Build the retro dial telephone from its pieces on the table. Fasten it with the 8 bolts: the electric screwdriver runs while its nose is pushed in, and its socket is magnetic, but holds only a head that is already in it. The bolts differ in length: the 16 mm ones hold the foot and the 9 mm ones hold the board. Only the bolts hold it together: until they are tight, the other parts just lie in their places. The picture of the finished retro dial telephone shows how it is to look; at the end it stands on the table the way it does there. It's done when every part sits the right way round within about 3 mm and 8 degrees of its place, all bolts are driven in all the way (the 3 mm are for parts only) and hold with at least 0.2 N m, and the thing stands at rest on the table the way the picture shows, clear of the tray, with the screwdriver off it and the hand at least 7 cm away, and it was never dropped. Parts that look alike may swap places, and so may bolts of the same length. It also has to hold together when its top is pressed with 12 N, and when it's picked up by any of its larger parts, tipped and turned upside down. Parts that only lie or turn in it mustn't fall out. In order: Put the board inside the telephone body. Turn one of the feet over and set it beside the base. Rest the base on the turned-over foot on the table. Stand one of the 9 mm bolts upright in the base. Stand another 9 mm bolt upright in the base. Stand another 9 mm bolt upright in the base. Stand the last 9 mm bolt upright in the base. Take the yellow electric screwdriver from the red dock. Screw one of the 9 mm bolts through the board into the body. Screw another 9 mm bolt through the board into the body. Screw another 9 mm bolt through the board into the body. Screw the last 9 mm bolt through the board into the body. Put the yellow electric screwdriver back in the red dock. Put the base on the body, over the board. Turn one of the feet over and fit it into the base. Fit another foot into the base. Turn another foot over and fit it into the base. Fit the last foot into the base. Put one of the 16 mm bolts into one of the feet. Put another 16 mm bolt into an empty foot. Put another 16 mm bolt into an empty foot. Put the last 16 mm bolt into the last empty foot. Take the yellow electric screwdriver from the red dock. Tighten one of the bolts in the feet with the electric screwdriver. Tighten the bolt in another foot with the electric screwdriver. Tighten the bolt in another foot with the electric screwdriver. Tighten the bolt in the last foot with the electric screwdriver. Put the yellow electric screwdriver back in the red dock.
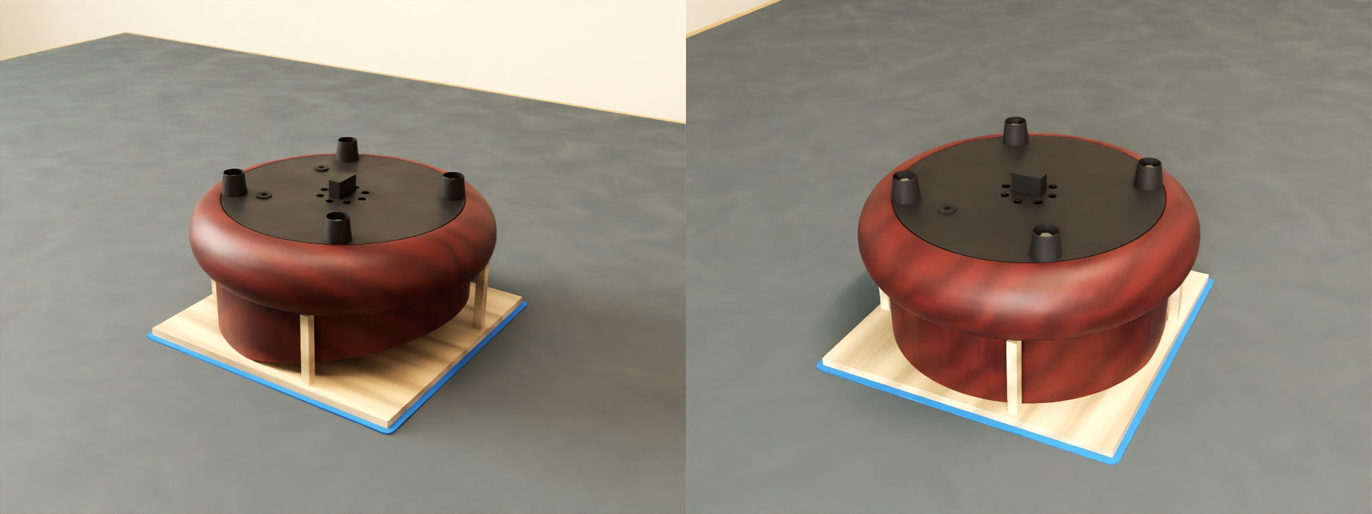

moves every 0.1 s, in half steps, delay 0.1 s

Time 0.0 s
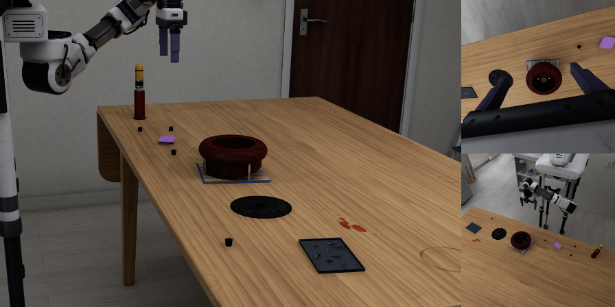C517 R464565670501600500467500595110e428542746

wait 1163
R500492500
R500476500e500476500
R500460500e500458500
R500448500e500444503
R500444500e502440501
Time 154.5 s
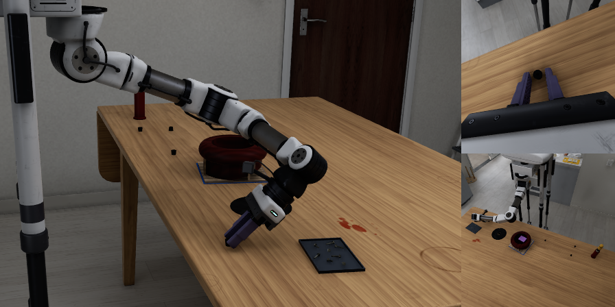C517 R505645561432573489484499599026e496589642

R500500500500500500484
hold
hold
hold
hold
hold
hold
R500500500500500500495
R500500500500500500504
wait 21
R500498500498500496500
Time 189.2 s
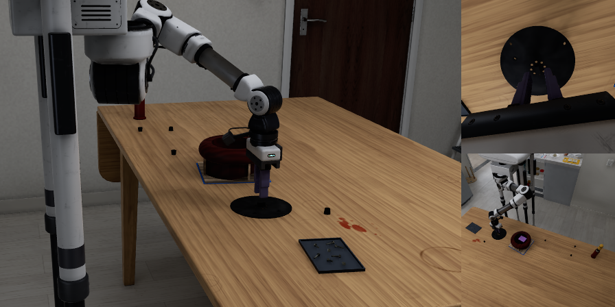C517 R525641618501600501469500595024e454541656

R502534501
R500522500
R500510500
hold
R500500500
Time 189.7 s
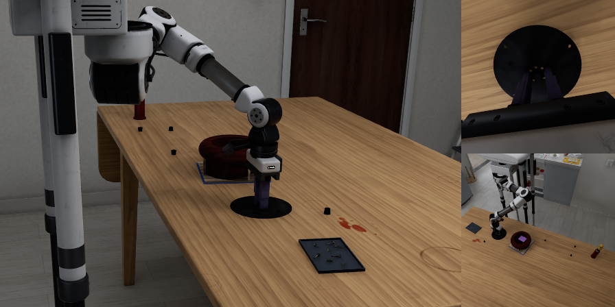C517 R525646618501600501469500595024e456544657

R500500500500500500476
hold
hold
hold
R500500500
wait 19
R500498500
R500488500
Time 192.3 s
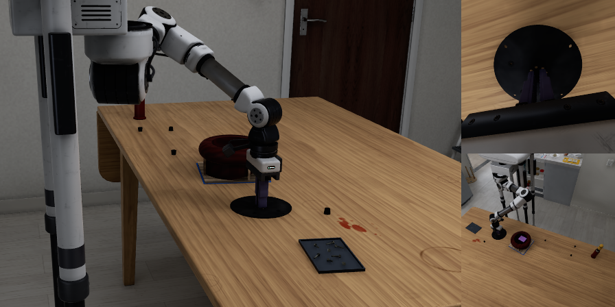C517 R525646618501600501469500595007e456544657

R503478500500498500500
R514468496500496500500
R532462493500494500500
R560470491500490500500
R583484487500484500500
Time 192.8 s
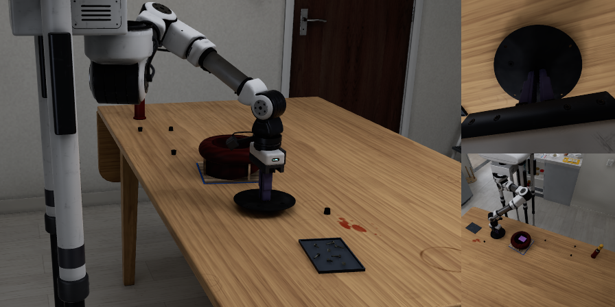C517 R530639617501600501466500594007e460541655

R592492482500482500500
R596492480500482500500
R594492480500482500500
R588494481500482500500
R575496483500486497500
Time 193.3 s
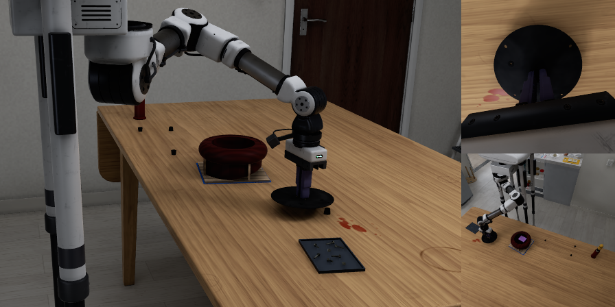C517 R554637612500600500451499587007e482545650

R559502487500490497500
R532510493501494498500
R513514498500496500500
hold
R500502500
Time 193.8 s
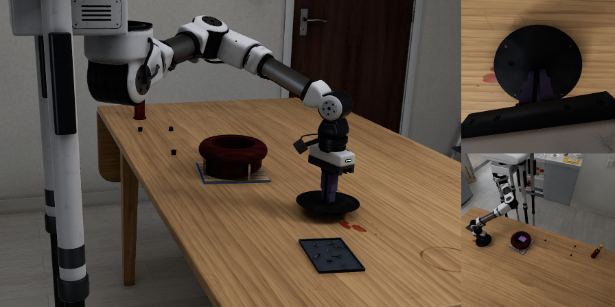C517 R565639610500600500445500583007e489548648

hold
hold
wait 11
R500502500
R500504500
R500506500
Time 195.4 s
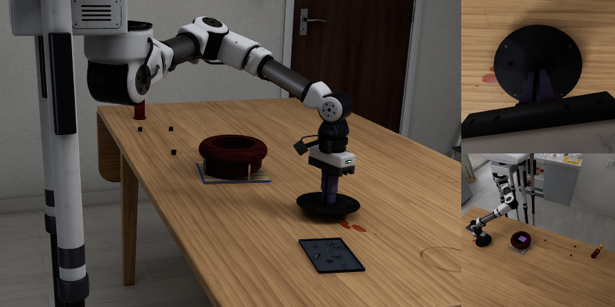C517 R565640610500600500445500583007e489549648

R498508499
R498508499
R500508500
R502506501
R500506500
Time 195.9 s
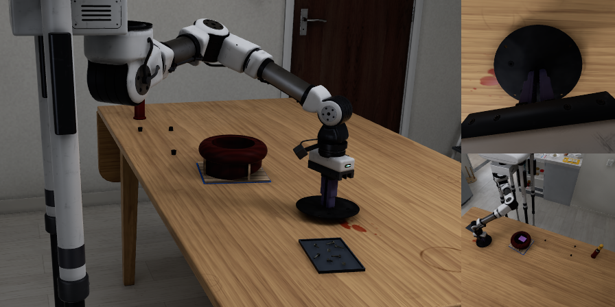C517 R565642610500600500445500583007e490550648

R500504500
R500498500
hold
hold
hold
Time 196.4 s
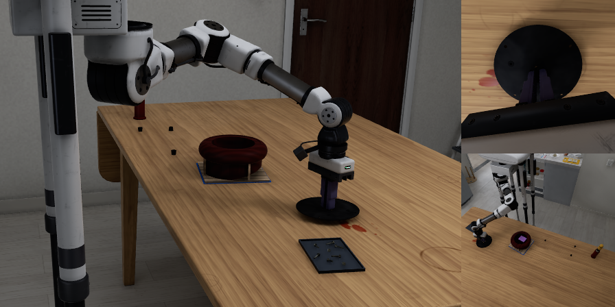C517 R565643610500600500445500583007e490550648

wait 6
R500500500500500500515
R500500500500500500513
hold
hold
hold
hold
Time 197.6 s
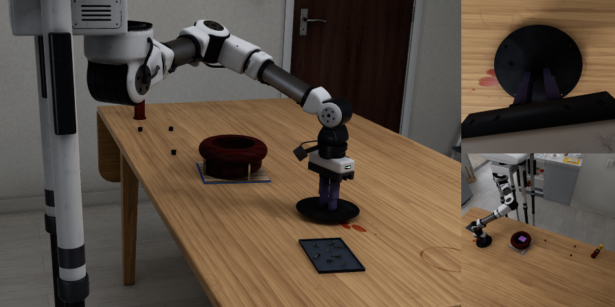C517 R565643610500600500445500583020e490550648

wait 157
R500498500
R500488500
R500478497500498500503
R496474489496490505500
R489476480494482510496
R485486471491474513500
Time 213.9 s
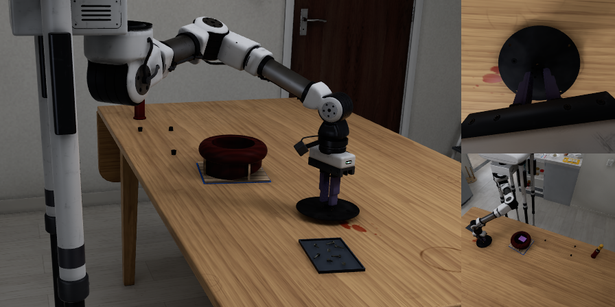C517 R564638609498600498441500580024e490548647

R485496466488470514492
R485502463485468514500
R485502463485466514500
R486502461484466513500
R487502463482468511500
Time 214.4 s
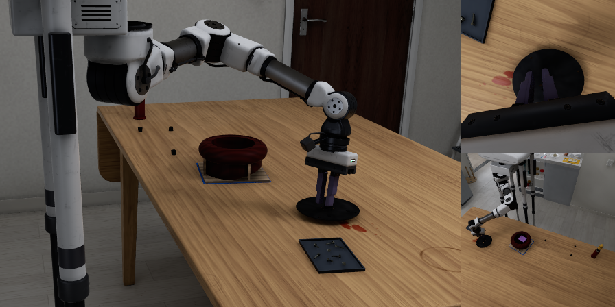C517 R560637599488598485420500560015e491551647

R487500463482468511503
R487498463482468511500
R487500460482466508500
R489500461481466507500
R489498461479468506495
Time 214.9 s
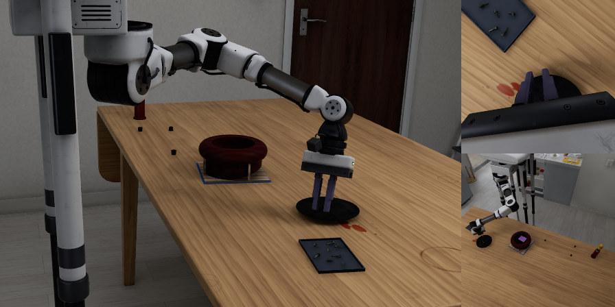C517 R557637589488593465406500533018e487557649

R490498462480468504500
R492498464482468503500
R492498464480466501500
R492498464479466500500
R493498465479468500500
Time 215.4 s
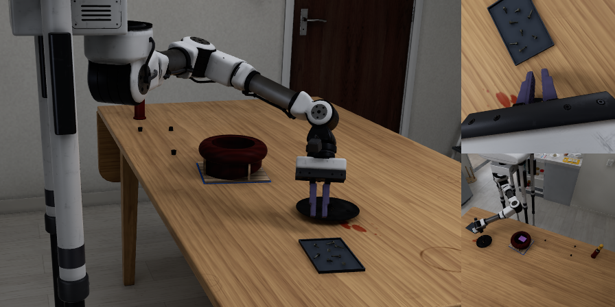C517 R555637579499585447400501503014e479563653

R494498464479468500500
R494498464480468499500
R493498465480466496500
R493498468481466494500
R493498468481468494500
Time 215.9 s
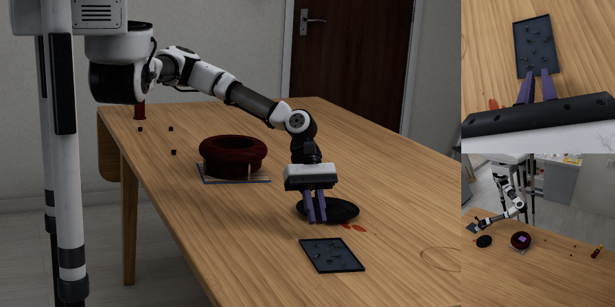C517 R553636569519573434404500473014e468568655

R496498468481468491500
R498498469481466491500e479490506
R497500473484468491500
R494508476487474491500e507472501
R496516480490480494500e498510499
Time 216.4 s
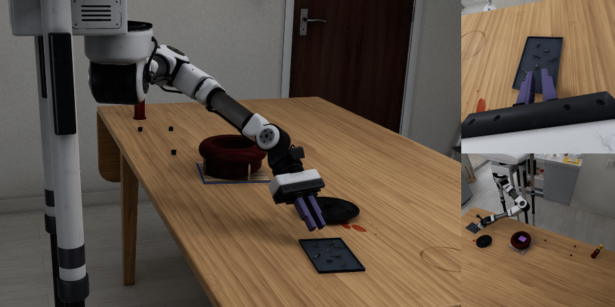C517 R552636561544560433416501446014e465565656

R496522489493490496500
R498524496e489538498
R500516500
hold
hold
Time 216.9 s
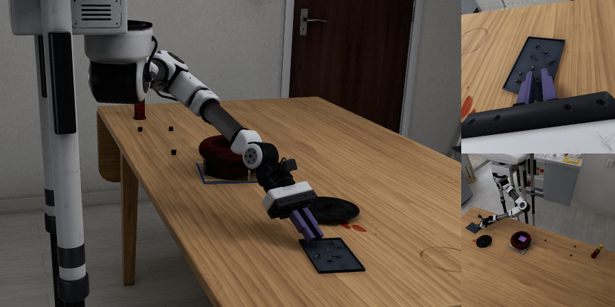C517 R552641559549556433420500441014e463571656

hold
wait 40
R502504501
R506506502
R506508502
R503510503
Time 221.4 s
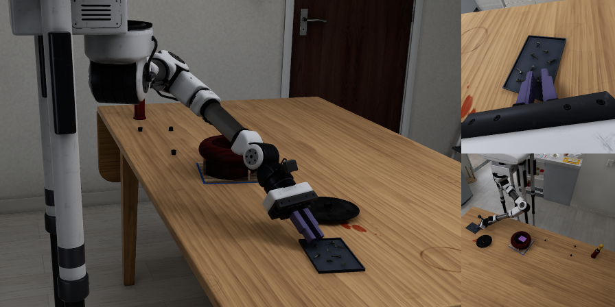C517 R552641559549556433419500441014e465571656

R502510504
R502508501
R500508500
hold
R500504500
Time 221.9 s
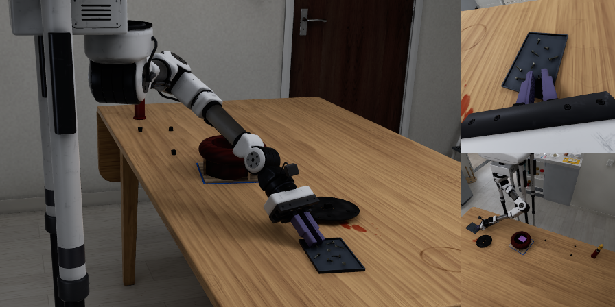C517 R553644560549556433419500441014e465572656

hold
R500500500
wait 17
R500500500500500500493
hold
hold
hold
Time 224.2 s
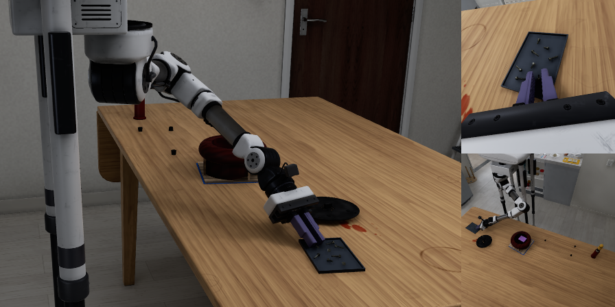C517 R553644560549556433419500441014e465572656

hold
hold
hold
R500500500500500500497
hold
hold
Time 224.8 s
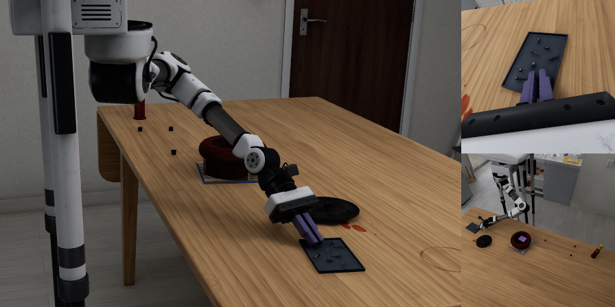C517 R553644560549556433419500441006e465572656

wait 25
R500498500
R500488500
R502478501503498503500
R509476513510498506500
R520478525518496513500
R528480535524494518500
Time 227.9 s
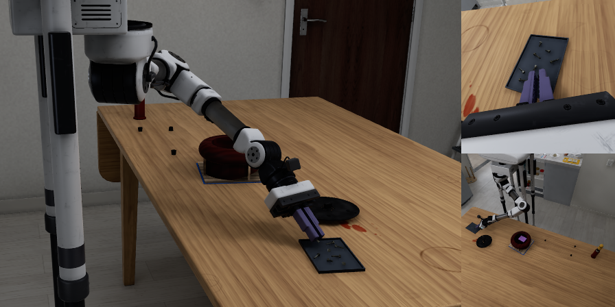C517 R554639562548561437420501440006e466567656

R531486540529494522500
R533490542530494523500
R533492542530492523500
R531494540529492525500
R530496539529492525500
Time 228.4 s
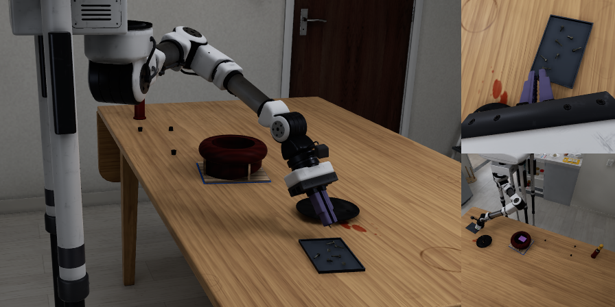C517 R562636572536583458424500435006e480551652

R528498540529494525500
R527500542529494525500
R527502542529492525500
R530504542527492526500
R530504542527494526500
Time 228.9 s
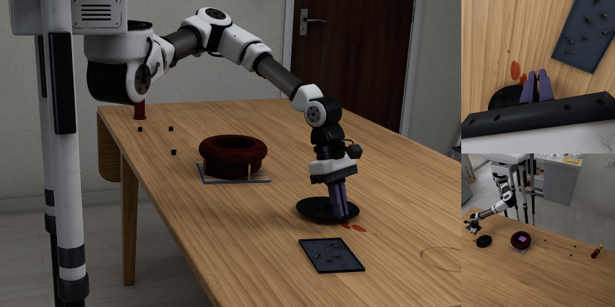C517 R570636583517597483429500430006e496541642

R528502540527494526500
R528500540527492526500
R528502540526492528500
R527504542526494528500
R526506541526494528500
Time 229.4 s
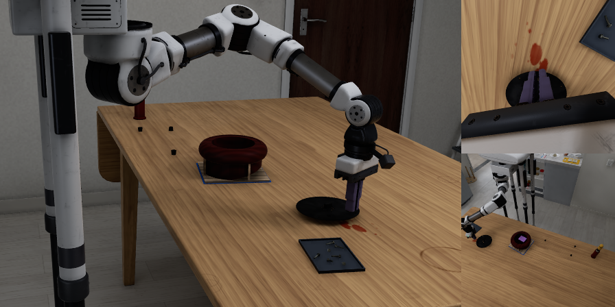C517 R578637594492599507433500425006e512541629

R524506537523494525500
R519510530518494519500
R511516518512498510500
R505518507506500505500
R500512503
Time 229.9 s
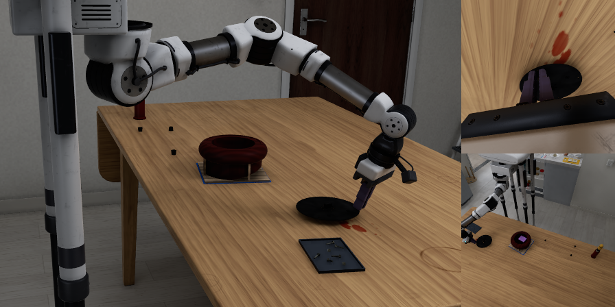C517 R582640602474594522437501423006e521546620

hold
R500502500
hold
hold
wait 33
R498504499
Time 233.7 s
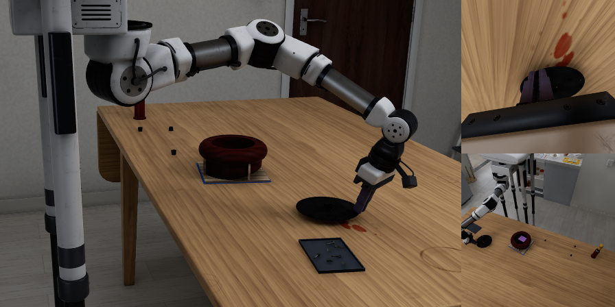C517 R582641602474594522437501423006e522547620

hold
R498504499
hold
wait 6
R500502500
R500506500
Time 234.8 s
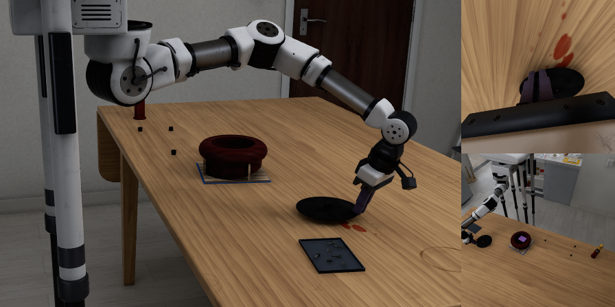C517 R582642602474594522437501423006e522547620

R500506500
R500504500
hold
hold
hold
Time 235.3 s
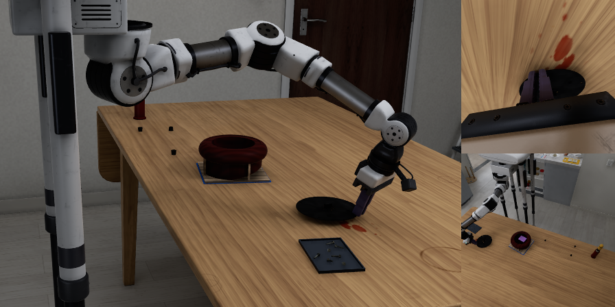C517 R582643602474594522437501423006e522548619

hold
hold
hold
hold
hold
hold
hold
hold
hold
R500500500500500500505
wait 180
R500494500
R500484500
R495476488502504501500
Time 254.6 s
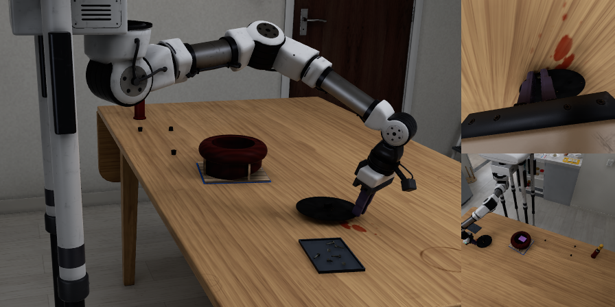C517 R582642602474594522437501423011e521547620

R486476470503512505504
R481482449508520509500
R475490434514526512500
R470496424515530513500
R471498420515532513500
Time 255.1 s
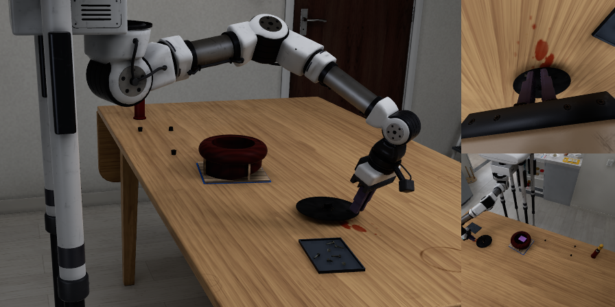C517 R577637590472590533425501434015e526543611

R471498420516534512497
R471498417518534510500
R473498416518532510500
R475498415518532510500
R475498415518532507500
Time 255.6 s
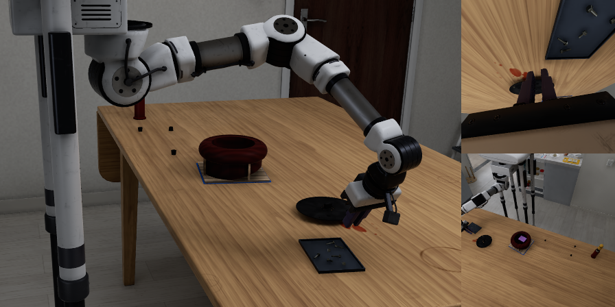C517 R570637568477580555408501460012e534543593

R476496418519532506500
R476496421520532504500
R476498424519530503500
R480506435514526502500
R484516452511520502500
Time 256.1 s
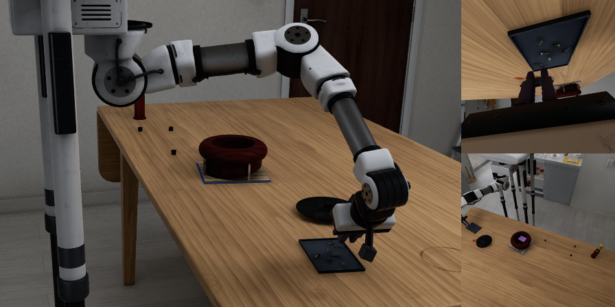C517 R564636546492569572401501488012e538545571

R491524471507512501500
R496526489
R500520500
R502508501500500500500
hold
